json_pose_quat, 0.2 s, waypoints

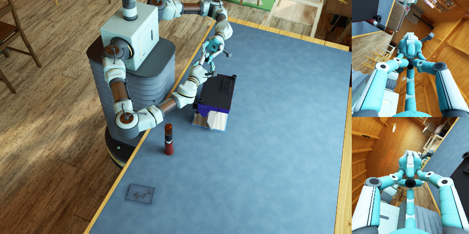R 429 -29 1105, 2 100 0, 0 0 -100, 41, tips 0 -29 147, 25 14 147, -25 14 147. L 429 -12 1105, -2 -100 0, 87 -2 50, 11, tips 0 14 145, 12 -7 145, -11 -6 145. Base. Camera 713 -1063 2034, -24 57 -79, 92 40 1
{"right": {"position": [0.429, -0.029, 1.105], "rotation": [0.706, -0.708, 0.008, -0.007], "gripper": 0.041, "thumb": [0.000, -0.029, 0.147], "index": [0.025, 0.014, 0.147], "middle": [-0.025, 0.014, 0.147]}, "left": {"position": [0.429, -0.012, 1.105], "rotation": [0.608, 0.614, 0.349, -0.361], "gripper": 0.011, "thumb": [0.000, 0.014, 0.145], "index": [0.012, -0.007, 0.145], "middle": [-0.011, -0.006, 0.145]}, "base": [0.000, 0.000, 0.000]}

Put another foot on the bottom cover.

{"right": {"gripper": 0.022, "thumb": [0.000, -0.017, 0.147], "index": [0.014, 0.008, 0.147], "middle": [-0.014, 0.008, 0.147]}, "left": {"gripper": 0.000, "thumb": [0.000, 0.009, 0.143], "index": [0.005, -0.002, 0.141], "middle": [-0.005, -0.003, 0.141]}}
